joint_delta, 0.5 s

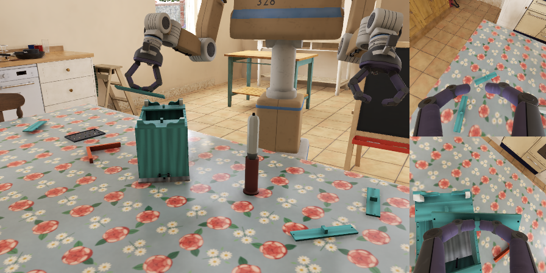R joints 22 2 15 97 -4 -88 62, 520 -379 274, 50 -7 -86, 23 -95 21, 3, tips 0 -11 129, 0 8 130. L joints 28 -7 10 88 6 -74 83, 593 287 297, 67 -4 -74, 10 -98 15, 24, tips 0 20 130, 0 -20 131. Torso joints 678. Base. Camera 1445 171 494, -89 -32 -33, -33 94 -1

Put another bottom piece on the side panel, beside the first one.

R634507398205505380520497t500504498i500493497 L499500500503500499500499t500500500i500499500 B500500500
